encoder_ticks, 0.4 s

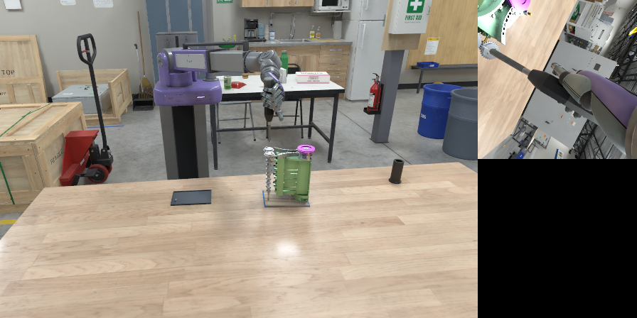R joints -32 95 202 -53 -52 -20, 813 300 363, 56 -72 -41, 74 66 -14, 0, tips 65 96 79, 21 45 88, 5 36 82, -11 33 78, -27 41 73. Torso joints 679. Base. Camera 1826 121 659, -90 10 -42, 11 99 -1
1679,3128,202,1446,1460,1815,0,65,96,79,21,45,88,5,36,82,-11,33,78,-27,41,73,679,0,0,2048

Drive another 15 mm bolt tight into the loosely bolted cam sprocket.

1676,3117,204,1459,1468,1806,0,64,96,79,21,43,84,5,36,78,-11,33,73,-27,40,72,679,0,0,2048
